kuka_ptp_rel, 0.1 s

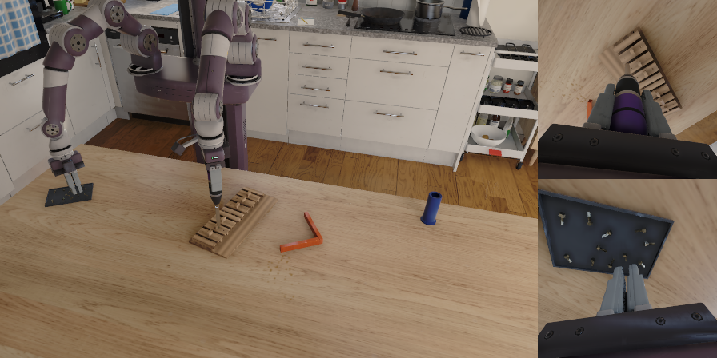R joints 21 43 53 61 31 22 -101, 463 -293 38, 12 16 -98, -78 62 0, 8. L joints 7 40 23 69 0 49 114, 544 246 215, 0 0 -100, -86 -50 0, 36. Torso joints 765. Base. Camera 1396 602 876, -79 -19 -58, -23 97 0

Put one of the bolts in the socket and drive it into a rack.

R: GRIP(9.0)
L: PTP_REL {A1 -0.12, A2 0.52, A3 -0.06, A4 -0.39, A5 0.00, A6 -0.08, A7 0.12}
L: GRIP(25.6)
